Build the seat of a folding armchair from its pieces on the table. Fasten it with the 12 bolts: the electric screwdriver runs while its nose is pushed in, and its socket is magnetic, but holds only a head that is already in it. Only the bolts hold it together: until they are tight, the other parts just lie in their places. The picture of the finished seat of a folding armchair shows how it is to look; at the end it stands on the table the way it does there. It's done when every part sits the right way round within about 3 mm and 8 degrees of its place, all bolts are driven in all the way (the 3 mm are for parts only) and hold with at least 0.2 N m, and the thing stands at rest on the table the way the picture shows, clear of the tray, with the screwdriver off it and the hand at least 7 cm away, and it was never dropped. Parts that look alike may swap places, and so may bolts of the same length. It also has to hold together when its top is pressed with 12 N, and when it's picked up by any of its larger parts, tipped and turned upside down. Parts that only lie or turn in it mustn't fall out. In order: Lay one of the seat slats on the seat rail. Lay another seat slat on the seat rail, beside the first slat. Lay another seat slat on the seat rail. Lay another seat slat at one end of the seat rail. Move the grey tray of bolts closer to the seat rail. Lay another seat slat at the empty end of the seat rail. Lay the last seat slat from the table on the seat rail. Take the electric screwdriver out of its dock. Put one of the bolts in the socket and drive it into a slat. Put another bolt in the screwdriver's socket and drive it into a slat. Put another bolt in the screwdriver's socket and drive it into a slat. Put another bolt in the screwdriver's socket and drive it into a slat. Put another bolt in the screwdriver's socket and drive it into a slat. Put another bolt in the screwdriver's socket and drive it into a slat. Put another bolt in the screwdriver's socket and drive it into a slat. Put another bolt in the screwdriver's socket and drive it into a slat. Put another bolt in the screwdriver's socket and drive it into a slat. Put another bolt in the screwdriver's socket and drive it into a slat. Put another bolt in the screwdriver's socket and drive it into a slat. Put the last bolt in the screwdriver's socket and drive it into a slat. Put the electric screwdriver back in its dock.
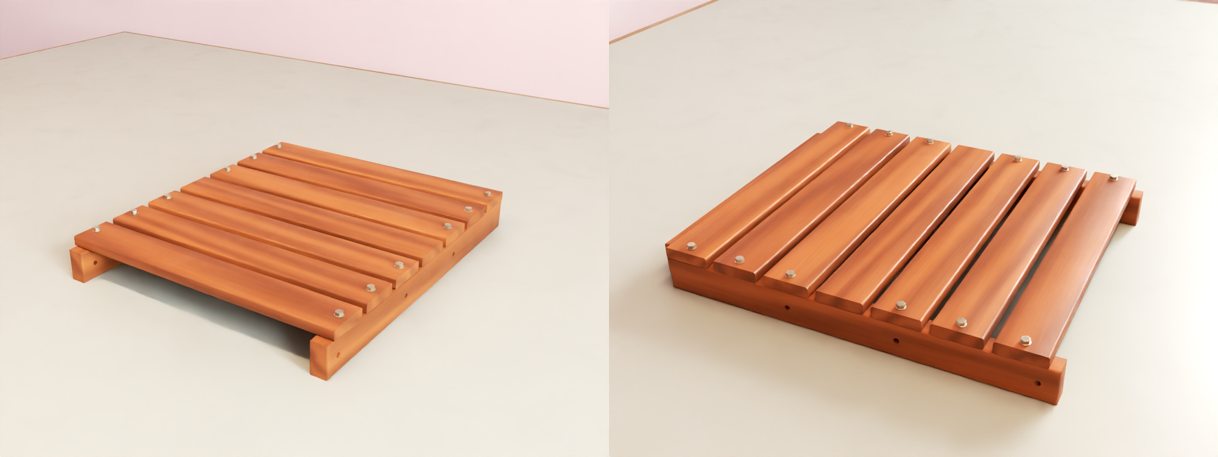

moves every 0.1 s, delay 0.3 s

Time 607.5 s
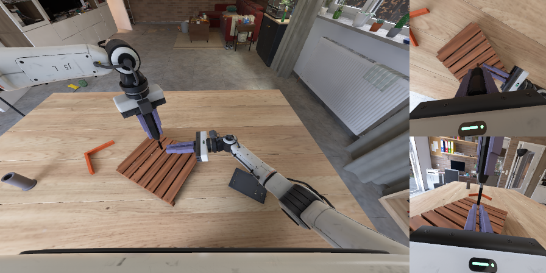C550 R463623338401512499499500600008e565599274 L456600338500600499583501556029e397525292 E500550

R538489466517483487500 L485501528
R540502464521479482500 L482501534
R543511465523476478500 L480501538
R547514469522477475500e526472510 L479501538
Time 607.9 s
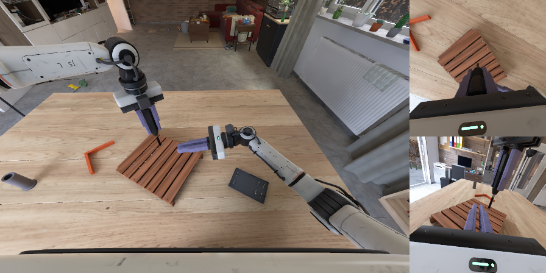C550 R478612329403521491488490599008e583597271 L452600345500600498583501556029e398526293 E500550

R551514475521479473500 L480500537
R554513481520481471500 L483504533
R556511487518484471500 L487509526
R557506491516486471500 L493512515
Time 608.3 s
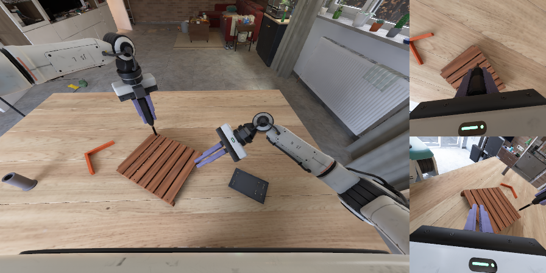C550 R494616316419554476455471585008e598587274 L445602360501600497583501556029e405529297 E500550

R559502492515488471500 L498512505
R559498495515491472500 L500507501
R558497496514493474500
R552509495511495480500
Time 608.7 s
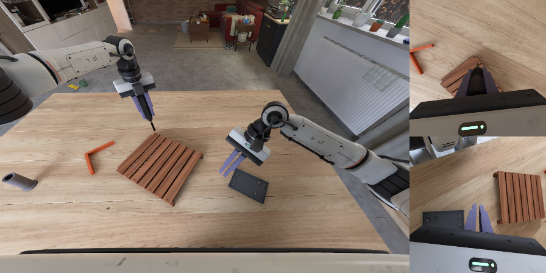C550 R518620308457588480425477563008e608575277 L439606371501600498583500556029e413533301 E500550

R544524493507497486500
R533534491
R523536492501499497500
R515529494
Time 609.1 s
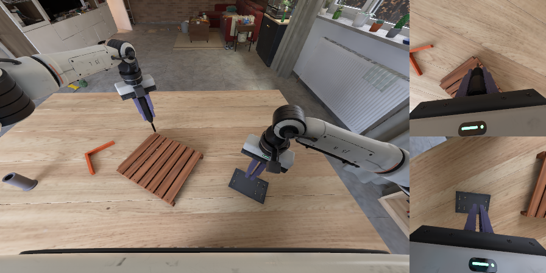C550 R545623305495600498414497551008e615567275 L439608371501600499583500556029e413534301 E500550

R509519495500500500500
R505509497
hold
R500500501
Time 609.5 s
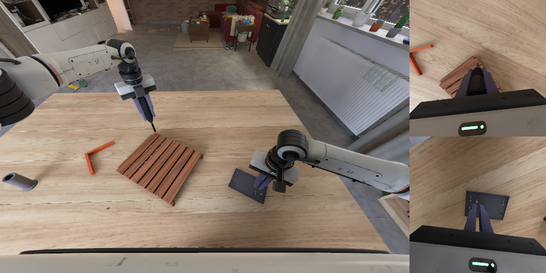C550 R554637301500600500413500550008e621568266 L439608371501600499583500556029e413534301 E500550

hold
R500500500
hold
hold
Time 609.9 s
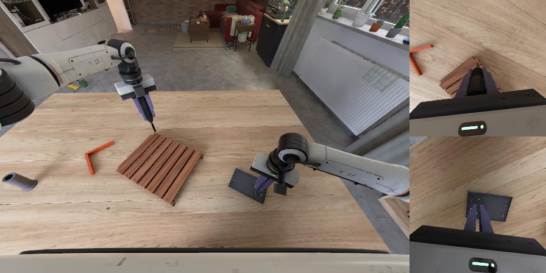C550 R555639301500600500413500550008e622568264 L439608371501600499583500556029e413534301 E500550

hold
hold
hold
hold
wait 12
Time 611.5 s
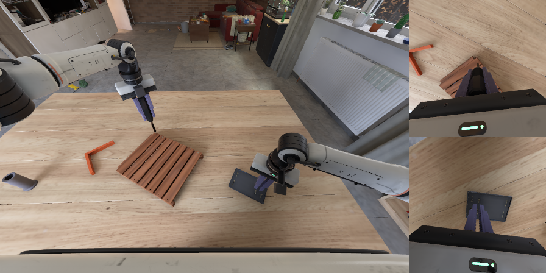C550 R555639301500600500413500550008e622568264 L439608371501600499583500556029e413534301 E500550

hold
hold
hold
hold
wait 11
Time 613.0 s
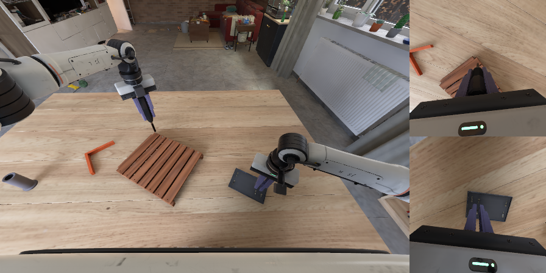C550 R555639301500600500413500550008e622568264 L439608371501600499583500556029e413534301 E500550

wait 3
R499504499 L498500501
R498507497 L497501503
R497508497 L498502503
R497508497 L500502501
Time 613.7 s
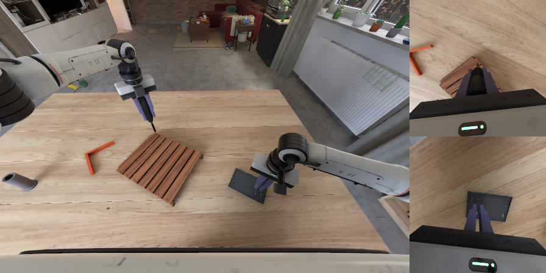C550 R555639301500600500413500550008e622568264 L439608371501600499583500556029e413534301 E500550

R498508498 L500502500
R500507499
R501505500 L500500500
R501503500 L501500500
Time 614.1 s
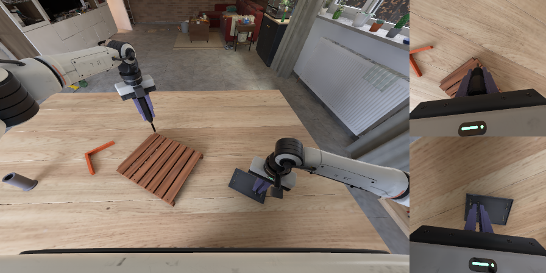C550 R554643300500600500414500550008e621570264 L439609372501600499583500556029e414534302 E500550

R500502500 L501501500
R500503500 L500501500
L500501500
R500502499 L500501500
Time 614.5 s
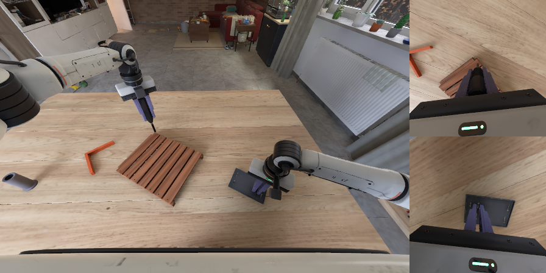C550 R554645300500600500413500550008e621571264 L439610372501600499583500556029e414535302 E500550

R500502500
L500501500
R500501500 L500502500
R500501500500500500492
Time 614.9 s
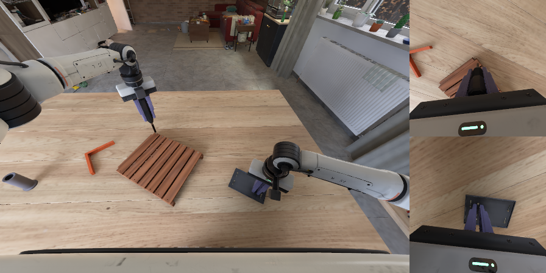C550 R554646300500600500413500550008e621571264 L439611372501600499583500556029e414535302 E500550

L500503500
L499504500
L499504500
hold
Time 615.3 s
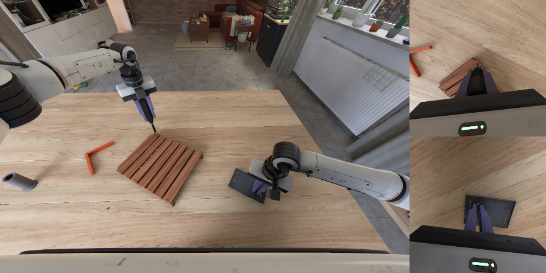C550 R554646300500600500413500550008e621571264 L439611372500600499583500556029e414535302 E500550

hold
hold
hold
hold
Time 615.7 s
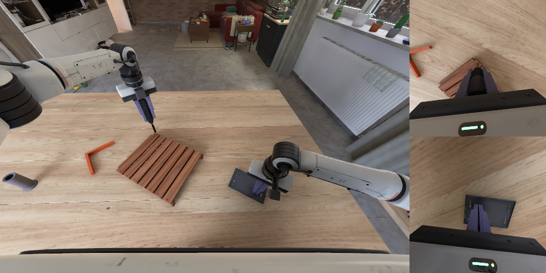C550 R554646300500600500413500550002e621571264 L439611372501600499583500556029e414535302 E500550

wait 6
L500502500
L500501500
L500500500
L500499499
L499499499
L499498500
L500498501
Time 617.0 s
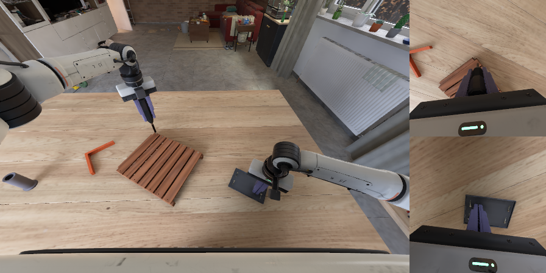C550 R554646300500600500413500550002e621571264 L439611372500600499583500556029e414535302 E500550

hold
hold
L500500500
L500501500
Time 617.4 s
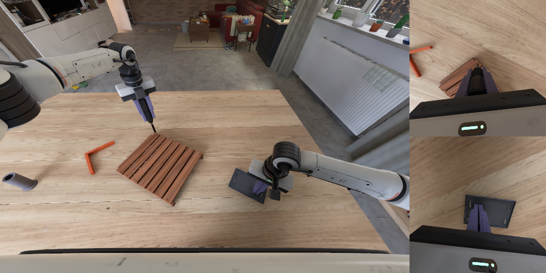C550 R554646300500600500413500550002e621571264 L439610372501600499583500556029e414535302 E500550

hold
L500501500
L500502500
L500503500
L500504500
hold
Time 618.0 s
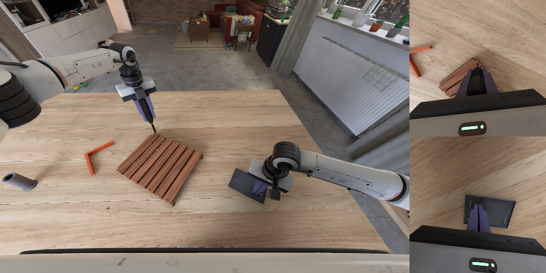C550 R554646300500600500413500550002e621571264 L439611372501600499583500556029e414535302 E500550

hold
hold
hold
hold
hold
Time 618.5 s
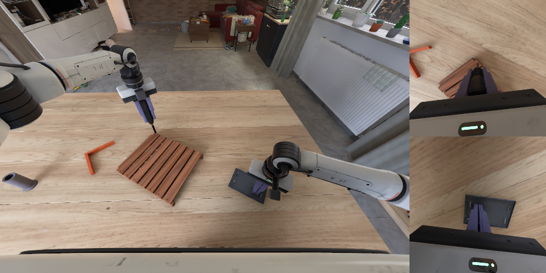C550 R554646300500600500413500550002e621571264 L439612372501600499583500556029e414536302 E500550

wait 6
R500495500 L500501500
R500487500 L500502500
R497477501 L500503500
R493469502 L500503500
R488463504 L500503500
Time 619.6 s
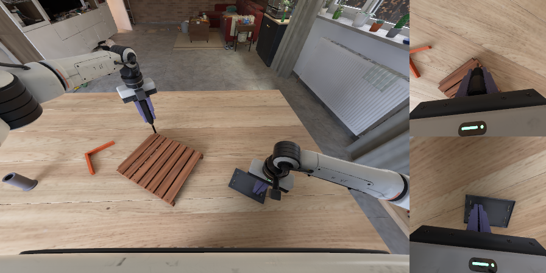C550 R554644300500600500414500550002e621571264 L439612372501600499583500556029e414536302 E500550

R482460506 L500504501
R473465507497502503500 L500506501
R464472508495504508500 L500507500
R455484508493507514500
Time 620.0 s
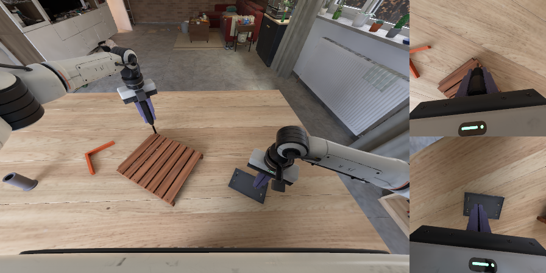C550 R550630301500600500414500550002e620568268 L439613372501600499583500556029e414537302 E500550

R448496507491510519500
R445502508490513522500
R445503509489514522500
R445500510489514522500
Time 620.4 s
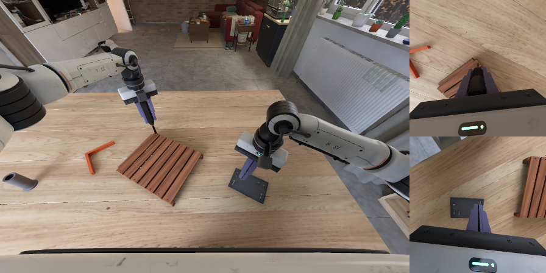C550 R532619305484598492419491558002e612568278 L439614372501600498583500556029e415537302 E500550

R445497512488516522500
R447495514487517522500
R450494516487518522500 L499506500
R451493519486519522500e479528489
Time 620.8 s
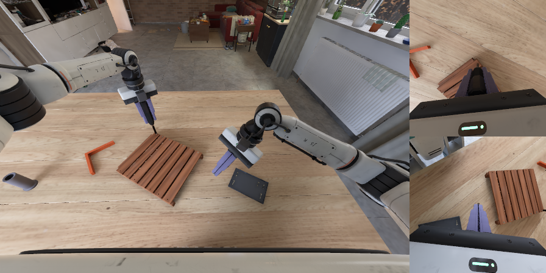C550 R508619309451585483438479576002e604577279 L439614372501600498583500556029e415537302 E500550

R451492523485520521500
R452493526484520520500
R455496528484520519500
R460510524488516515500
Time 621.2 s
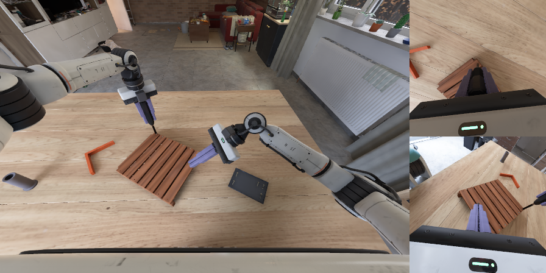C550 R486616317421560484468482593002e595587277 L439614372501600499583500556029e414537302 E500550

R465524519492511509500 L500506500
R470534514496506504500
R475540511
R476534507
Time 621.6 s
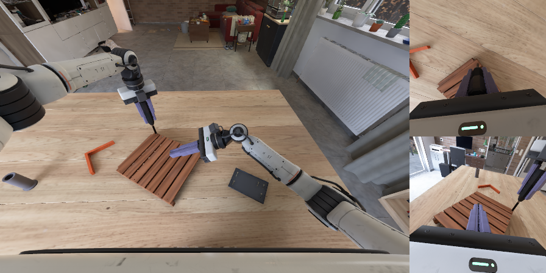C550 R469616327407537495493497600002e581597273 L439614372501600499583500556029e414537302 E500550

R475523503 L499505500
R481514501
R491509500 L499506500
R497506501
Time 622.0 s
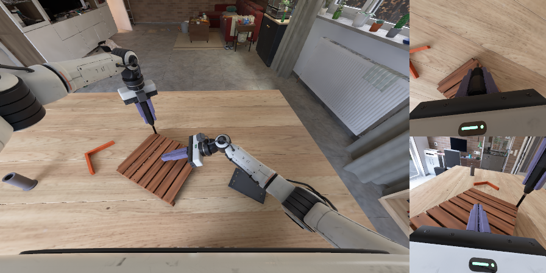C550 R456631332406533498498501600002e567600273 L439614372501600499583500556029e414537302 E500550

R499506501
R500505501
R500507500 L499506500
R500508500
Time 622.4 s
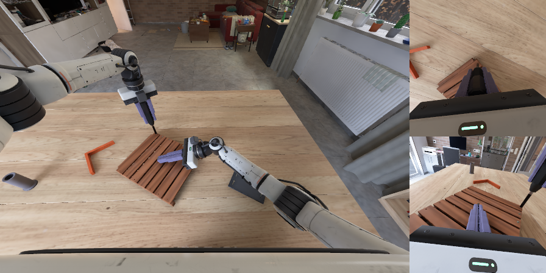C550 R451635332406534498498500600002e561599274 L439614372501600499583500556029e414537302 E500550

hold
hold
hold
L500506500
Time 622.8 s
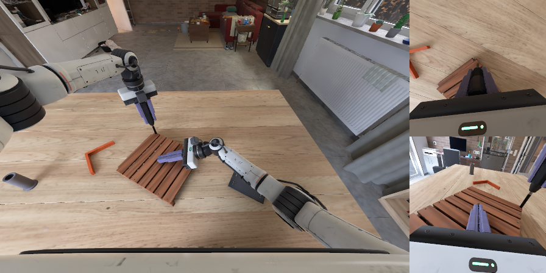C550 R451635332405532498498500600002e560599274 L438614373501600499583500556029e414537302 E500550

L500507500
L499507501
hold
hold
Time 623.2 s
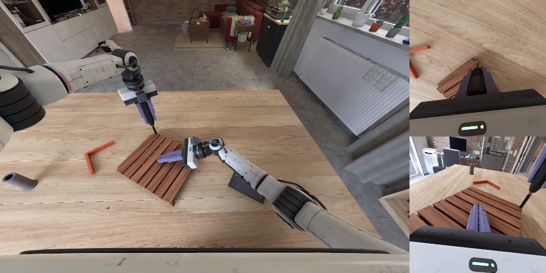C550 R451635332405532498498500600002e560599274 L439614372501600499583500556029e414537302 E500550

hold
hold
hold
hold
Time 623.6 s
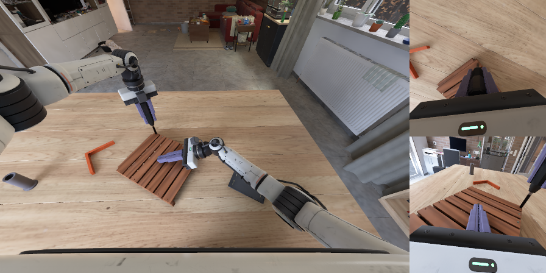C550 R451635332405532498498500600002e560599274 L438615373501600499583500556029e414538303 E500550

hold
hold
L499506500
hold
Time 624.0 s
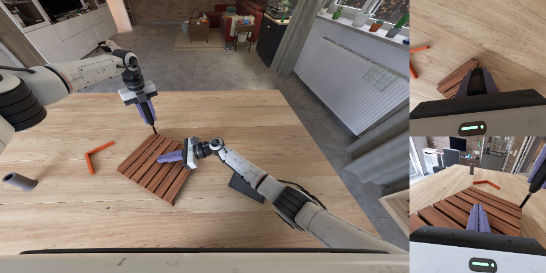C550 R451635332405532498498500600002e560599274 L438615373501600499583500556029e414538303 E500550

L499506500
hold
hold
L500506500
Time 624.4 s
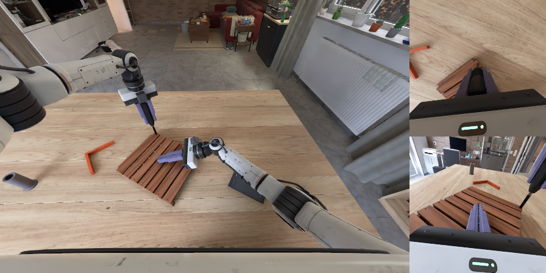C550 R451635332405532498498500600002e560599274 L439615372501600499583500556029e414538302 E500550

hold
hold
hold
L499506500500501500500
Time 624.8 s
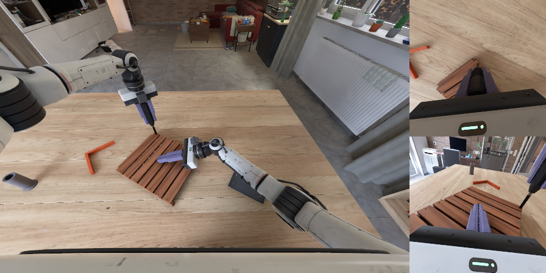C550 R451635332405532498498500600002e560599274 L439615372500600499583500556029e414538302 E500550

hold
hold
hold
hold
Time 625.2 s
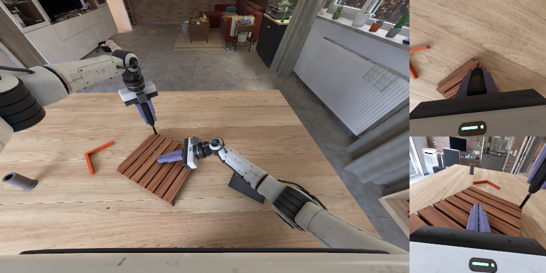C550 R451635332405532498498500600002e560599274 L439615372500600499583500556029e414538302 E500550

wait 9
L500504501
L499499501
L499495501
L499492501
L501486497
L505484488
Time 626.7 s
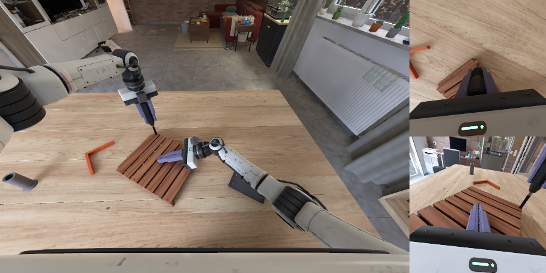C550 R451635332405532498498500600002e560599274 L439614372500600499583500556029e414537302 E500550

R501505500 L508483478
R501499499 L510480469
R502491499500500502500 L513477464e476482485
R502481500500500511500 L515475461
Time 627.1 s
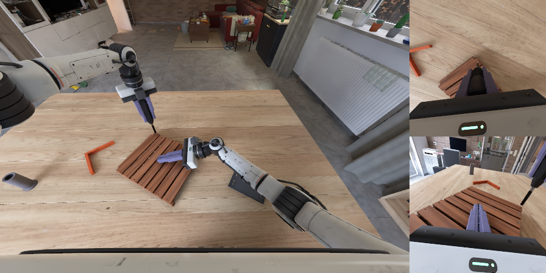C550 R451635332405532498498500600002e560599274 L440609370500600499583500556029e411534301 E500550

R502480500499500516500 L516477459
R501485500499500514500 L516482458
R500492499500500510500 L516489458
R500497500 L515495460
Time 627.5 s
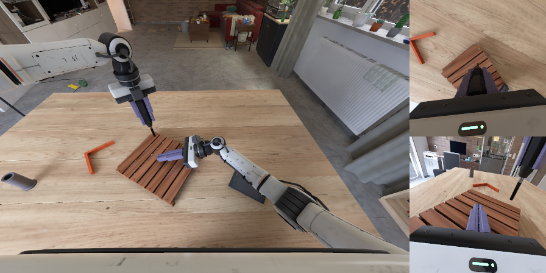C550 R452631332405530498498500600002e562600272 L444601357500600500583500556029e400526294 E500550

L512500466
R500500500 L508504479
L504505490
L502503496
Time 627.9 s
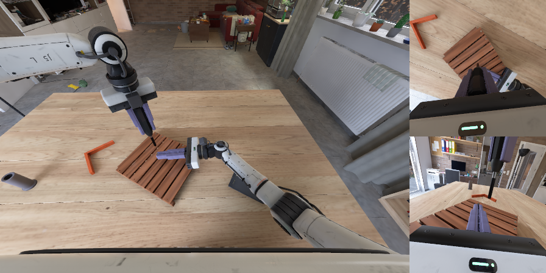C550 R452626332401511498498500600002e559602270 L451594336500600500583500556029e393523288 E500550

hold
hold
hold
hold
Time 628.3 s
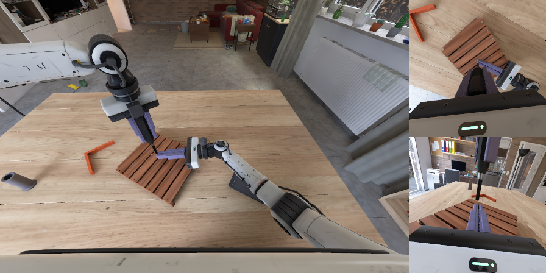C550 R452626332401512498498500600002e559602270 L453596330500600499583501556029e392524287 E500550

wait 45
L499500502
L498502504
L498503505
R500499500 L499503503
hold
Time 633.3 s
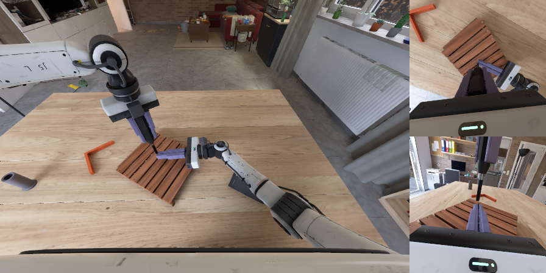C550 R452626332401512498498500600002e559602270 L453596331500600499583501556029e392524288 E500550

L500501500
L500501500
L500501499
L500501499
